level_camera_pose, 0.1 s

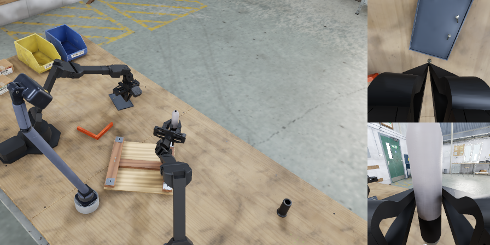R 79 1146 1210, 28 -1 96, 96 -2 -28, 32. L -186 1271 1482, 1 100 1, 74 -1 68, 2. Camera 1339, 7 69 72, 99 -10 0
R520787552528499596596498472032 L454818620501600501574499568002

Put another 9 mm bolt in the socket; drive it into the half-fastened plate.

R520787552529499596596498471021 L457814615502600501553498585000
